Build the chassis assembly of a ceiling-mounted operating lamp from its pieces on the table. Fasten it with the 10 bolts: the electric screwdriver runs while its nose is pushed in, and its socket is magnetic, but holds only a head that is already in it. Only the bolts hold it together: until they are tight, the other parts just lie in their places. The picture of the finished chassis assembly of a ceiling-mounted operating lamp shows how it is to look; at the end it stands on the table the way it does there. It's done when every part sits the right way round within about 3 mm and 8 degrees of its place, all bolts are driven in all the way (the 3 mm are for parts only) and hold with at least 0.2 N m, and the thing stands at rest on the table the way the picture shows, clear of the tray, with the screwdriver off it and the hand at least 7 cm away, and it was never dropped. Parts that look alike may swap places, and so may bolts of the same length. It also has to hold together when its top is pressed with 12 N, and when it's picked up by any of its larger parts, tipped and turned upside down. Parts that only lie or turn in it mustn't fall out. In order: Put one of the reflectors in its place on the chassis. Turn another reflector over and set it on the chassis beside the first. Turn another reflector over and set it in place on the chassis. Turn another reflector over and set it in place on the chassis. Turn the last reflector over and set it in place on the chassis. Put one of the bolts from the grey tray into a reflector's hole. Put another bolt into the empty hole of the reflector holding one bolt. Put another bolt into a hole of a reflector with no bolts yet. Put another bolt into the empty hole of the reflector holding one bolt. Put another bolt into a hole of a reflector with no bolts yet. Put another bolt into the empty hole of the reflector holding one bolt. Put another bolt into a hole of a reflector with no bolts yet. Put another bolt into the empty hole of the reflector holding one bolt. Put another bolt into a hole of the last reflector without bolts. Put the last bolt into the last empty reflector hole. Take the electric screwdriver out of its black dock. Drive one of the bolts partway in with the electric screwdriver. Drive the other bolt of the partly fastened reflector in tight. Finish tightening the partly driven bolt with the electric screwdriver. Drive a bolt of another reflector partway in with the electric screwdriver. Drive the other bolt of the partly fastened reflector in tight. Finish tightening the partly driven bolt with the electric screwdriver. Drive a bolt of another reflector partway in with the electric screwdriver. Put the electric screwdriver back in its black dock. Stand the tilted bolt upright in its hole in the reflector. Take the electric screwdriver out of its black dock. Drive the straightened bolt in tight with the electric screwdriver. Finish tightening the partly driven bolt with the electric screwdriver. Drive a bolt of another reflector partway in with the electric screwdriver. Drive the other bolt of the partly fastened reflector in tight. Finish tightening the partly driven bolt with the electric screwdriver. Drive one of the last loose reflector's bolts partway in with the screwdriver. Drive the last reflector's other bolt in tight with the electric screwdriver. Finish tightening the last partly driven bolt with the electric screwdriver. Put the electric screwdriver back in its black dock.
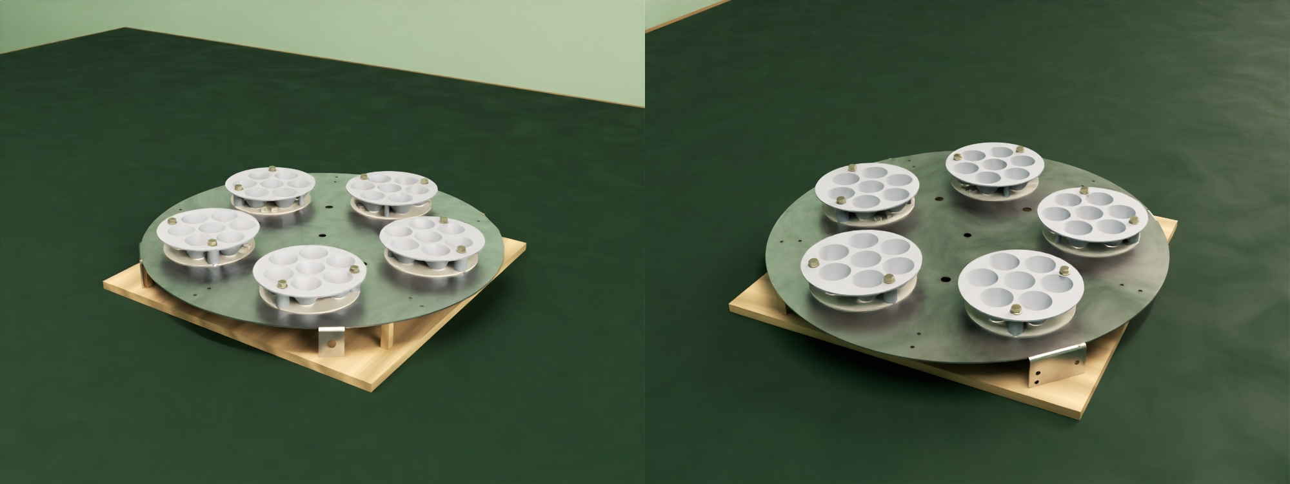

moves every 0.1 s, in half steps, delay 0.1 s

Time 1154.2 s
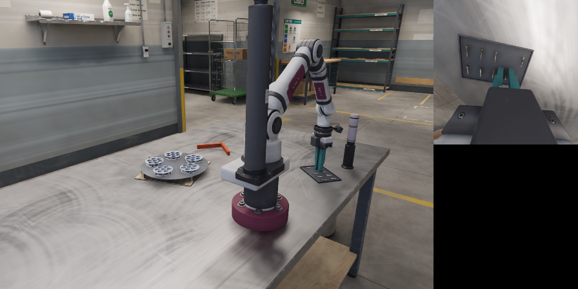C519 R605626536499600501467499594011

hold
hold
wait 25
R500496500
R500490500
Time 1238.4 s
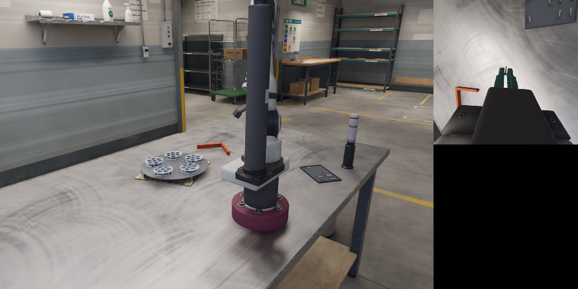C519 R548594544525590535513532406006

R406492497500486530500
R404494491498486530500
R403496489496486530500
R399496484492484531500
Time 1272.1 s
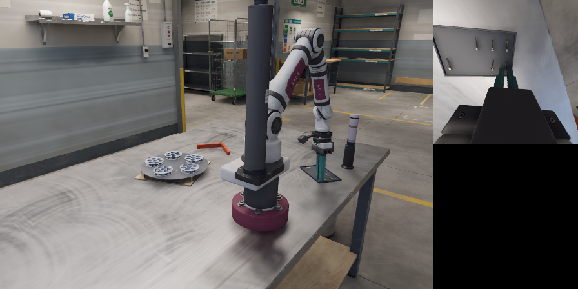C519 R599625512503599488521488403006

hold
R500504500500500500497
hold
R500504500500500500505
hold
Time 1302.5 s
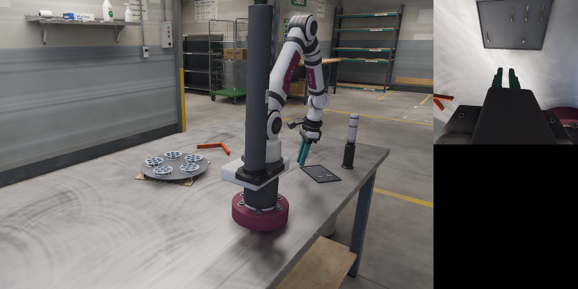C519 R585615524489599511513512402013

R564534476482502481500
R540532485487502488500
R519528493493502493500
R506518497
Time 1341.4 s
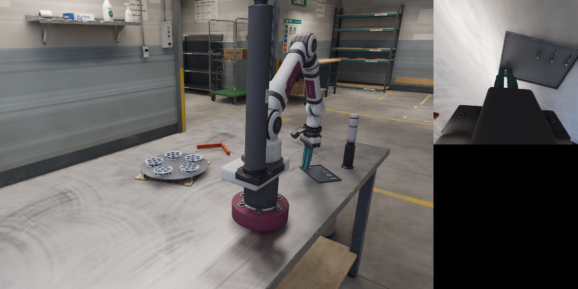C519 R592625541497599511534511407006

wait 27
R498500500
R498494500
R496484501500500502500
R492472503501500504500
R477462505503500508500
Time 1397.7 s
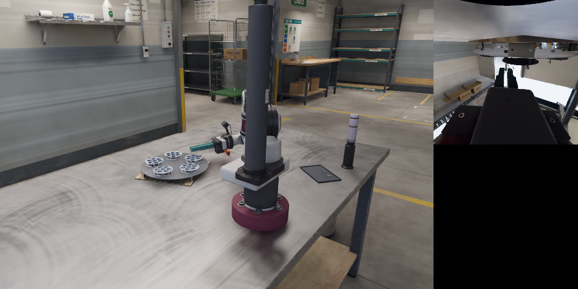C519 R474609555407508464535491407006

R500506500
hold
R500502500
hold
hold
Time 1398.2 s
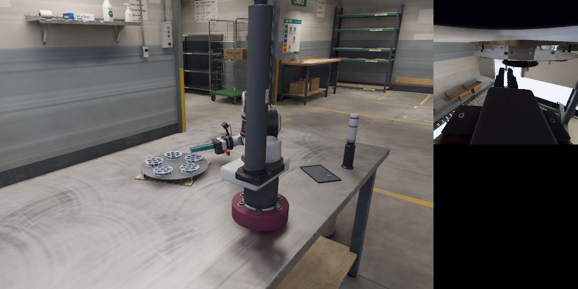C519 R474610555407508464535491407006

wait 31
R500502500
R500506500
R500508500
R500506500500500500514
R500504500500500500507
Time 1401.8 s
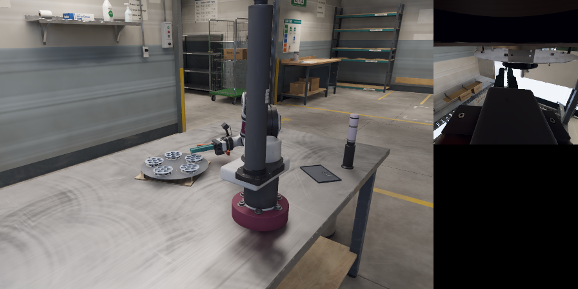C519 R474611555407508464535491407006

hold
hold
hold
hold
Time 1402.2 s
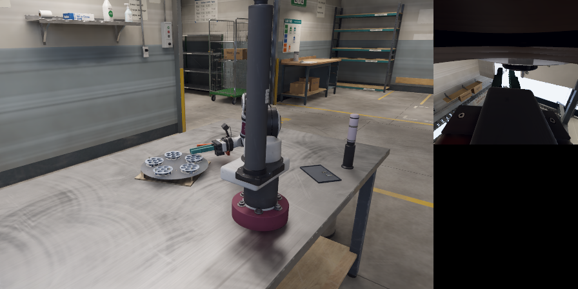C519 R474612555407508464535491407013

hold
hold
hold
hold
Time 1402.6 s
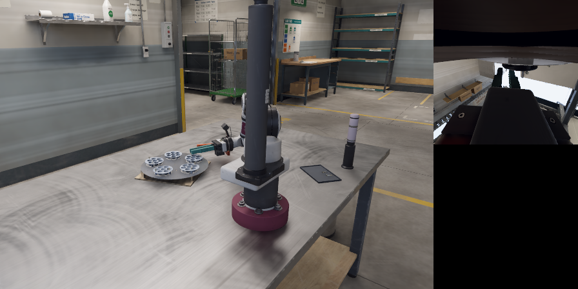C519 R474612555407508464535491407013

hold
hold
hold
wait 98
R500496502
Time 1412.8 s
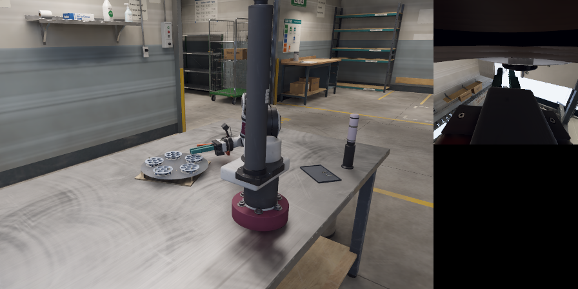C519 R474612555407508464535491407013

R502490502
R506482501502502498500
R514476500505504497500
R532474500511508491500
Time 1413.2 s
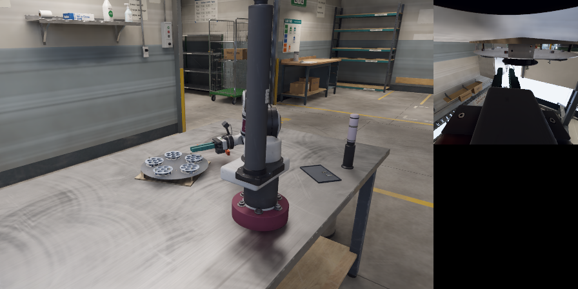C519 R475609555407509465534492406013

R550476503520512487500
R572482504527516481500
R591492502532520476500
R601498500532520472500
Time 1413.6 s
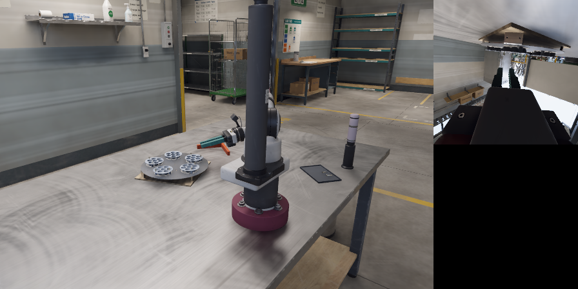C519 R487605556405524479523504403013

R605500496533520468500
R606502494531518466500
R606506492527516463500
R609506489523514463500
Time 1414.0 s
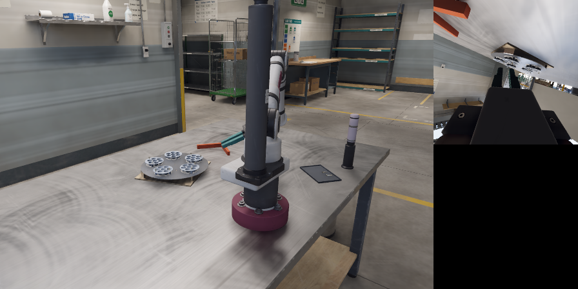C519 R510605555412547502511524403013

R609506483522514461500
R608508480518512460500
R608510478516510458500
R608512476512510457500
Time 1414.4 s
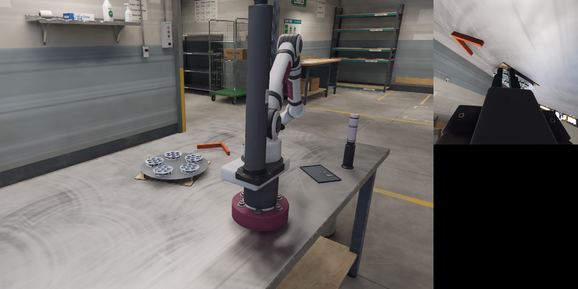C519 R533606551429568520509536407013

R609514472508510457500
R611512473504510456500
R613510471500508456500
R611512467496506457500
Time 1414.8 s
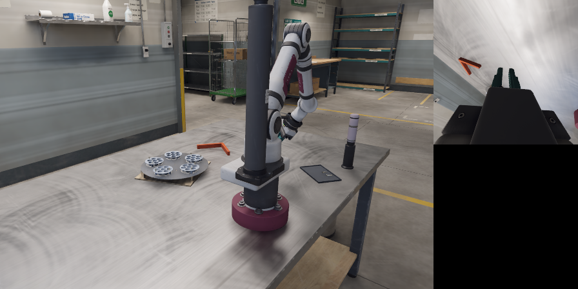C519 R557609546454584529513539409013

R608512462494506457500
R607514458490506458500
R607516456485506460500
R605516454481506459500
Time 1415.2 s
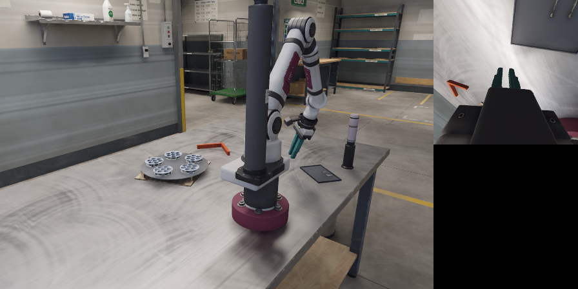C519 R580611538482595526520530407013

R603516451479504461500
R597520453478504467500
R589526456478504471500
R568528463481504477500
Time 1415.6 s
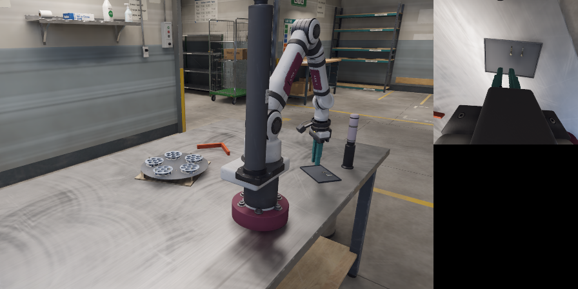C519 R601615528506599513522511403013

R548530472484502482500
R528528484489502488500
R513524494
R504514499
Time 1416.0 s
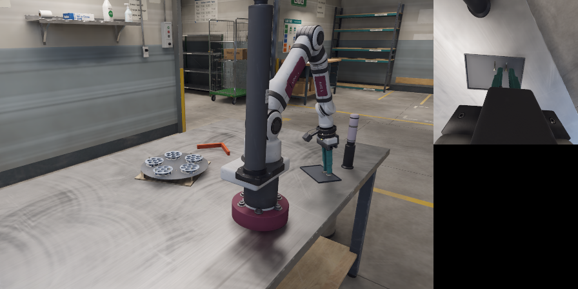C519 R609622523516599504521500402013

hold
hold
hold
hold
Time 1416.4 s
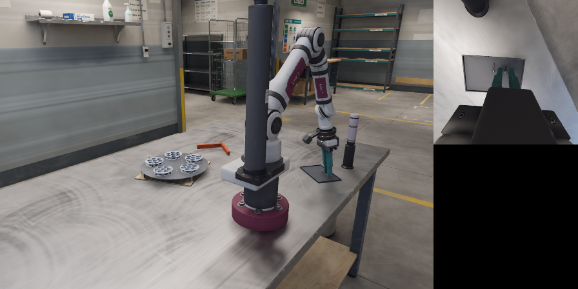C519 R609623523517598503521500402013

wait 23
R500502500
R498506500
R498510500
R498512500
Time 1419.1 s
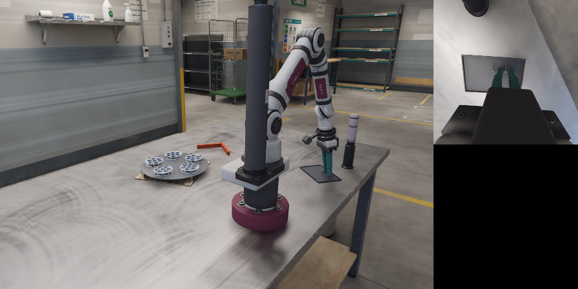C519 R609624523517598503521500402013

R500510500
R500506500500500500493
hold
R500502500
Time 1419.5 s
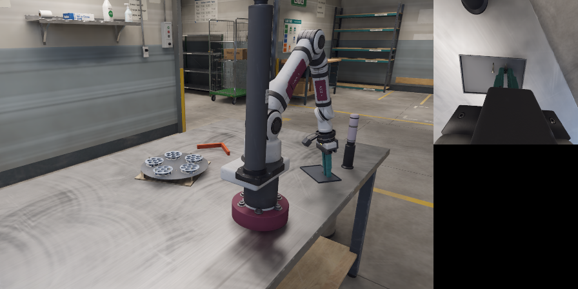C519 R609625523517598503521500402007

hold
hold
R500502500500500500497
hold
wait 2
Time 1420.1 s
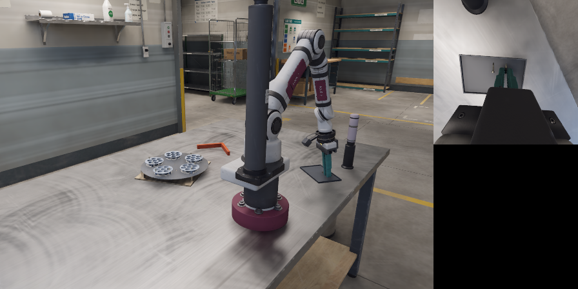C519 R609625523517598503521500402006

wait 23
R500498500
R500494500
R496484501
R491472507502500502500
R479464517505498505500
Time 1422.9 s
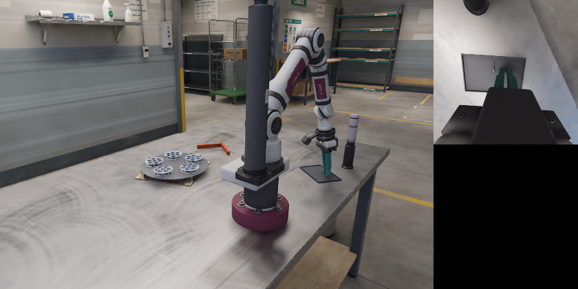C519 R609623523517598504521500402006

R460462529511496510500
R440466542516496514500
R424474552519496521500
R413480559519496525500
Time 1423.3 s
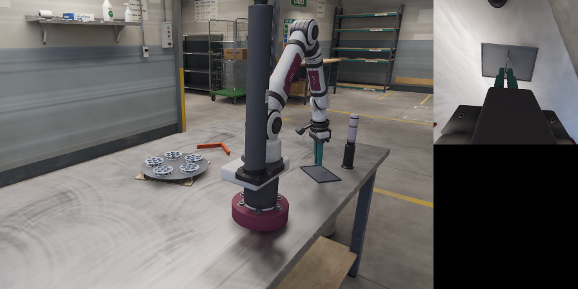C519 R599615530509599513522510403006

R405482560518494529500
R401484557518494531500
R400484555516494530500
R400484553512494532500
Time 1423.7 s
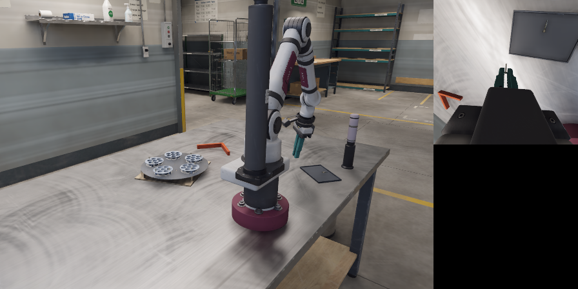C519 R579612542490596524522526406006

R400488549510494534500
R399490547507492535500
R395488542505492535500
R394486540501492534500
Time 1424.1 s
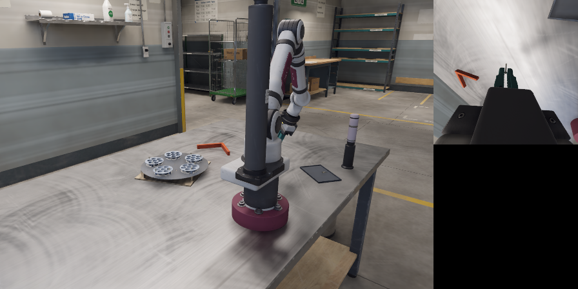C519 R557609552467590528520535409006

R392488538499492534500
R392490536497492536500
R393492532493492535500
R391492528491490533500
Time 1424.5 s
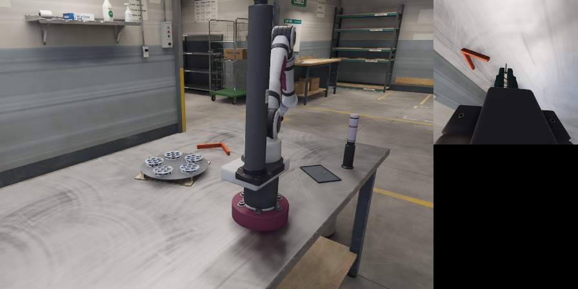C519 R534607560445580523516537409006

R392488524489490533500
R390488519487490533500
R391490515484488532500
R391492511482488530500
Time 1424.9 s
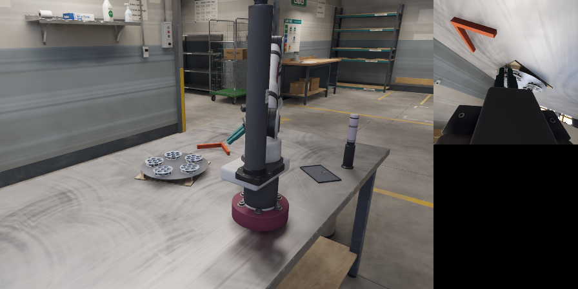C519 R511604564427568511515532406006

R394496508480488530500
R392496506478486529500
R392496506476484527500
R392496506474484525500
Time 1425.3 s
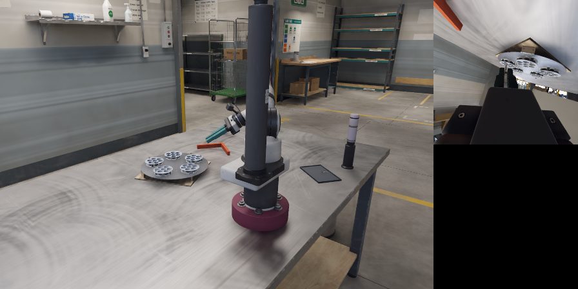C519 R488603566415552493520520404006

R391498501473484523500
R397504498473486521500
R410512496475486519500
R430518495480490513500
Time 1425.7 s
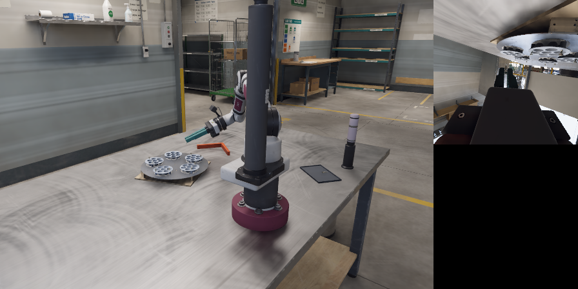C519 R465603566411536473530504405006

R454526494487494508500
R474528496493498505500
R490524501497500504500
R498516502
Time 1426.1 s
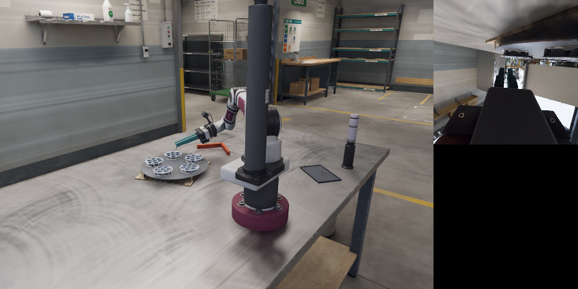C519 R457608565411528465535498407006

hold
hold
hold
hold
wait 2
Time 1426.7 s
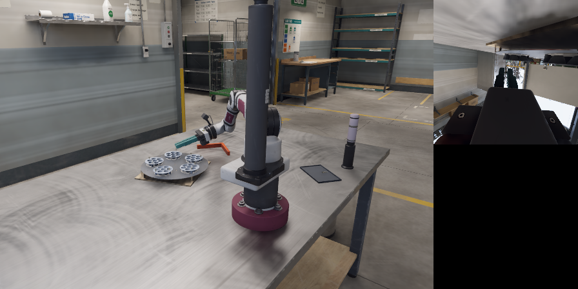C519 R457610565410528466535498406006

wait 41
R500504500
R500508502
R500508502
R500506500
hold
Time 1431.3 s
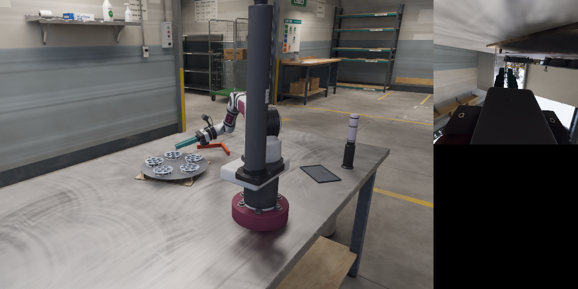C519 R457611565410528466535498406006

hold
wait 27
R500502500
R500504500
R500506500
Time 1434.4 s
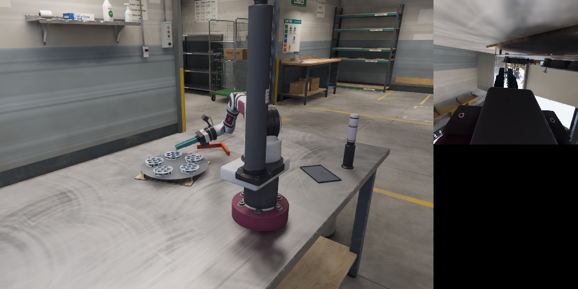C519 R457611565410528466535498406006

R500506500
hold
hold
hold
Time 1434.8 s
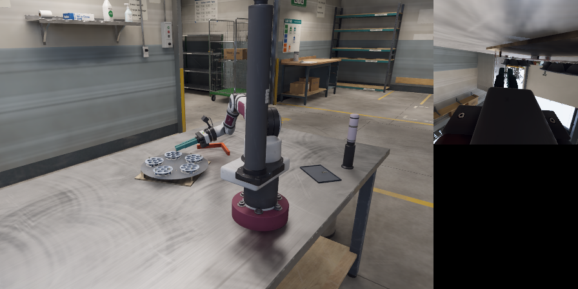C519 R457612565410528466535498406006

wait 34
R500504500
R500506500
R500506500
R500504500500500500507
hold
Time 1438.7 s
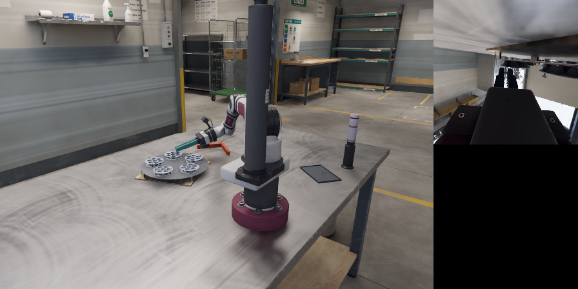C519 R457613565410528466535498406006

hold
hold
hold
hold
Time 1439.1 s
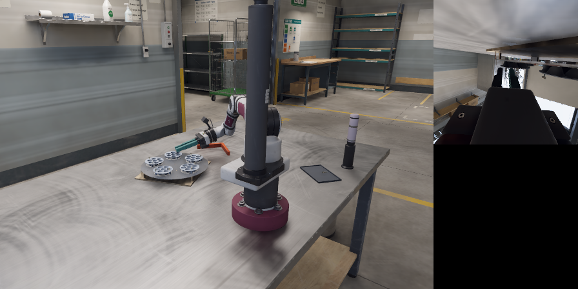C519 R457613565410528466535498406013

hold
hold
hold
hold
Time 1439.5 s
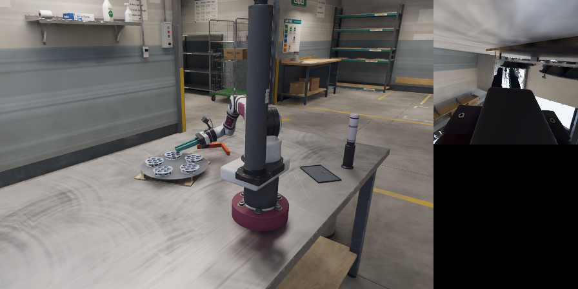C519 R457613565410528466535498406013

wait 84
R500498500
R500494500
R500490500
R504480499499500496500
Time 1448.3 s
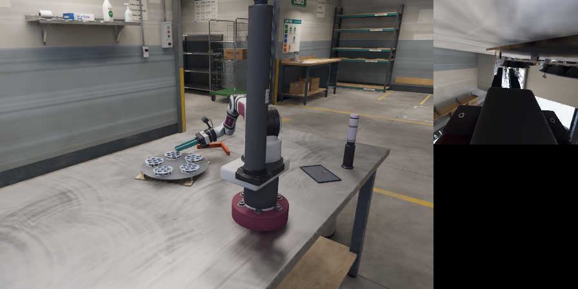C519 R457613565410528466535498406013

R516474498498498488500
R539474497497498477500
R559480494497498465500
R582490491494498453500
